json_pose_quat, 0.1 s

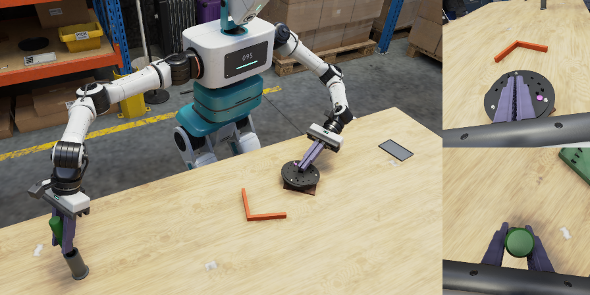R 359 -797 154, 12 -37 -92, -95 -31 -1, 30. L 479 -2 69, 14 -90 -42, -99 -15 -1, 3. Base. Camera 1021 -776 927, -61 46 -65, 60 80 0
{"right": {"position": [0.359, -0.797, 0.154], "rotation": [0.115, 0.792, -0.578, 0.162], "gripper": 0.030}, "left": {"position": [0.479, -0.002, 0.069], "rotation": [0.350, 0.635, -0.552, 0.412], "gripper": 0.003}, "base": [0.000, 0.000, 0.000]}

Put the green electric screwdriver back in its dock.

{"right": {"position": [0.359, -0.797, 0.152], "gripper": 0.000}, "left": {"position": [0.478, 0.000, 0.059], "rotation": [0.346, 0.640, -0.555, 0.402], "gripper": 0.007}}
